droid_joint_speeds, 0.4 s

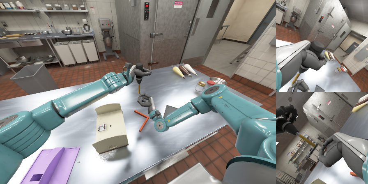R joints 74 47 -124 104 -55 -81 -131, 542 -204 211, 72 68 18, 68 -73 2, 0, tips 19 41 106, 20 53 107, 7 44 64. L joints 84 -3 -81 72 40 -19 116, 533 -267 378, -16 -96 -24, -98 17 -1, 0, tips 14 -41 121, 21 -44 123, 6 -46 123. Torso joints 318. Base. Head -23 40. Camera 142 -34 623, 70 -30 -65, -39 -92 0

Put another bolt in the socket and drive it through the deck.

[0.00, 0.00, 0.00, 0.00, 0.00, 0.00, 0.00, 1.00, 0.000, 0.000, 0.000, 0.000, 0.000, 0.000, 0.000, 0.000, 0.000, -0.07, 0.02, -0.04, 0.06, -0.27, 0.00, 0.21, 1.00, 0.000, 0.000, 0.000, 0.000, 0.000, 0.000, 0.000, 0.000, 0.000, 0.000, 0.000, 0.000, 0.000, 0.00, 0.00]
